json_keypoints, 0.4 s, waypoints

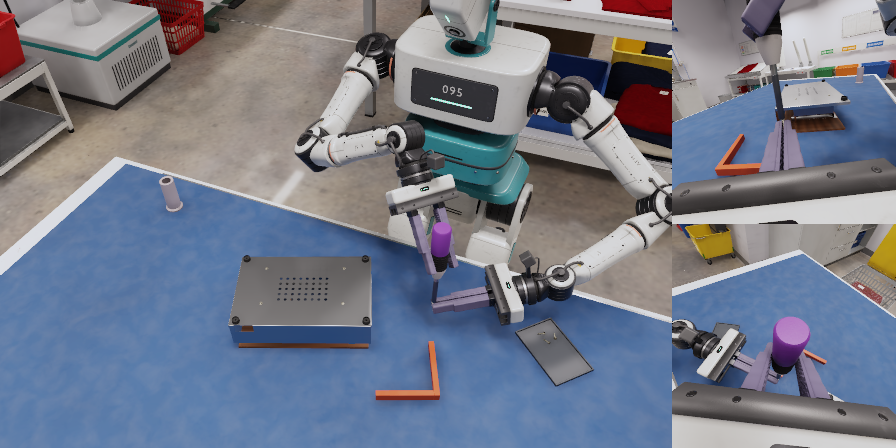R 528 137 253, 46 54 -71, 76 -65 0, 36. L 514 135 107, 55 -82 -15, -83 -55 0, 2. Base. Camera 1268 360 1111, -61 -38 -70, -49 87 -5
{"right": {"points": [472.7, 73.0, 338.0, 506.9, 155.4, 253.1, 549.3, 119.0, 253.2]}, "left": {"points": [448.5, 233.5, 125.1, 505.2, 128.7, 107.1, 523.4, 140.9, 107.0]}, "base": [0.0, 0.0, 0.000]}

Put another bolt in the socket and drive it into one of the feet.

{"right": {"points": [472.9, 72.8, 332.9, 520.4, 143.4, 247.7, 535.9, 130.2, 247.7]}, "left": {"points": [448.7, 233.5, 127.1, 506.1, 129.0, 109.7, 522.7, 140.1, 109.7]}, "base": [-0.1, 0.1, 0.000]}
